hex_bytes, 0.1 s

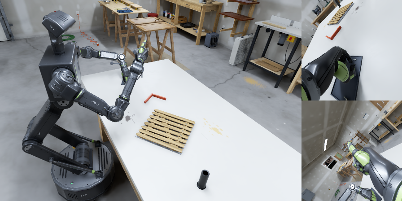R -70 502 1289, -48 -11 87, 87 -15 46, 0, tips 66 94 79, 22 35 64, 5 32 58, -12 29 53, -27 35 68. L -193 936 1545, -2 100 -6, -54 4 84, 1, tips 17 -35 106, 19 -59 108, 7 -44 74, -10 -40 66, -21 -39 60. Base. Camera 942, 2 59 81, 100 -4 0

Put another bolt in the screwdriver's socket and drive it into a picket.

800800800800800800FF680080080080080080080080080080080080080080080080180481B800800800FD7800800800800800800800800800800800800800800800800800800
